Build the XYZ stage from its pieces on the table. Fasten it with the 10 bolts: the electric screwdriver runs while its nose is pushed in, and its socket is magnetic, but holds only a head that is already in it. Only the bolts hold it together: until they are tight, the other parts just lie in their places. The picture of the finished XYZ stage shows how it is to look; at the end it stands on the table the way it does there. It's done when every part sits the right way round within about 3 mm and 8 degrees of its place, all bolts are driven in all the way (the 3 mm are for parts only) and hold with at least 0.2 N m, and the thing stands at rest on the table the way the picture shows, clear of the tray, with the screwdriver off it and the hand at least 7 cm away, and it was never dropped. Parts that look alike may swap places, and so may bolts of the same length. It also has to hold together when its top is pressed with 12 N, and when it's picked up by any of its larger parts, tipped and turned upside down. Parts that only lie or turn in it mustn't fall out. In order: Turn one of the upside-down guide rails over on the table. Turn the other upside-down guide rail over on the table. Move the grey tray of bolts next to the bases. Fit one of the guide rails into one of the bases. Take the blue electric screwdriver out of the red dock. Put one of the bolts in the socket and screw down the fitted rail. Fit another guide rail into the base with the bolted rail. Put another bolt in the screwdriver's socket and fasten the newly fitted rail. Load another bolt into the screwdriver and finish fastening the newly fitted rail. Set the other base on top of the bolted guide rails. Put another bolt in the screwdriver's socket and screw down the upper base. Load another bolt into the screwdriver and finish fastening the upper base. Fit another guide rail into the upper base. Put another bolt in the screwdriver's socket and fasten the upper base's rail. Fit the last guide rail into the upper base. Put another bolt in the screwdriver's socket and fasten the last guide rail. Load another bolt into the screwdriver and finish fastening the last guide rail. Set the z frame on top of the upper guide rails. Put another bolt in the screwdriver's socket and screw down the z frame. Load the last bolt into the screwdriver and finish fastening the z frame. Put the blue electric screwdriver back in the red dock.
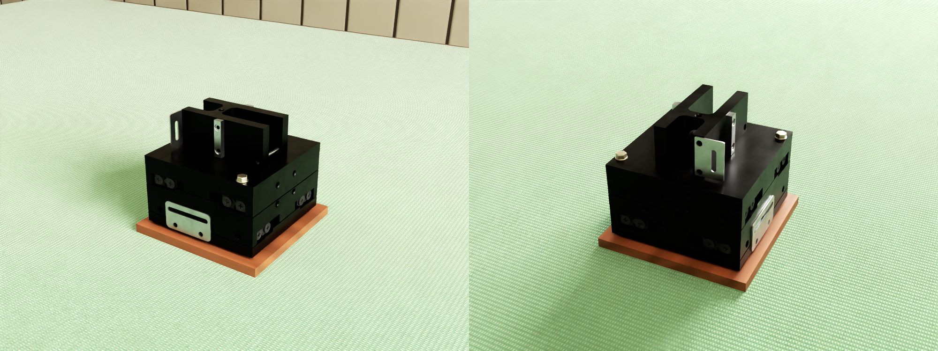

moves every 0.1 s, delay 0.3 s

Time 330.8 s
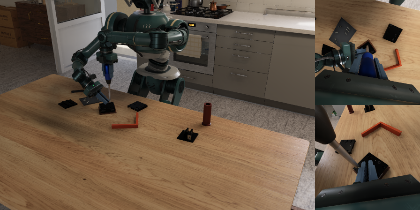C527 R430688627573561469459501409008e375655720 L434652636503600498584497446035e500593602

hold
hold
hold
hold
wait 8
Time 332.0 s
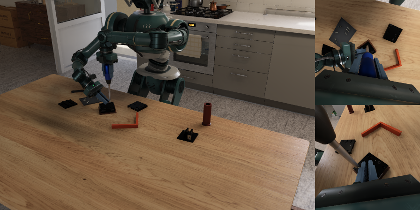C527 R430688627573561469459501409008e375655720 L434652636503600498584497446035e500593602

hold
hold
hold
hold
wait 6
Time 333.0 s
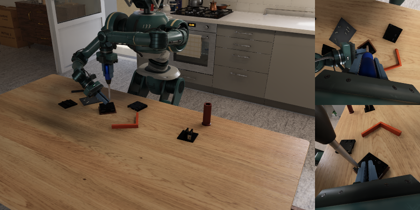C527 R430688627573561469459501409008e375655720 L434652636503600498584497446035e500593602

hold
hold
hold
hold
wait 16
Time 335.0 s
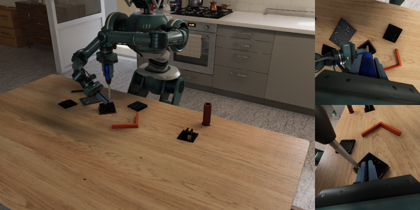C527 R430688627573561469459501409008e375655720 L434652636503600498584497446035e500593602

hold
R499503500500500501500 L499501500
R499506500 L499503500
R499506499 L499504500
R500504500 L500503500
R500503500 L500503500
L500502500
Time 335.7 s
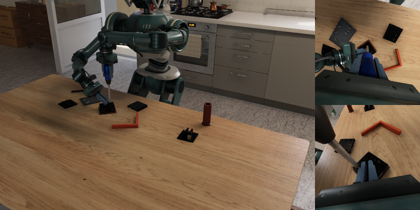C527 R430689627572562469459501409008e375655720 L433653636503600498584497446035e500593602

L500502500
L500502500
hold
L500501500
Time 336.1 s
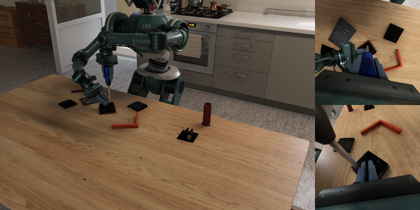C527 R430690627572561468459501409008e375655720 L433654636503600498584497446035e500594602

hold
L500500500
hold
hold
